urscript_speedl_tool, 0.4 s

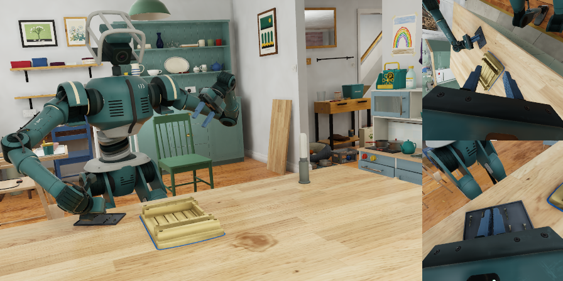R -411 419 1229, 12 51 85, 99 0 -14, 6. L -56 157 1469, -56 71 -43, 57 70 43, 48. Base. Camera 447, -1 16 99, 100 8 0

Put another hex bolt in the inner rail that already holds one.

speedl(in_tool([0.070, 0.060, -0.050, -0.04, -0.69, -0.10]), a=5) # right
rq_move(255) # right
speedl(in_tool([0.000, 0.000, 0.000, 0.00, 0.00, 0.00]), a=5) # left
rq_move(144) # left
set_base([0.000, 0.000, 0.000])
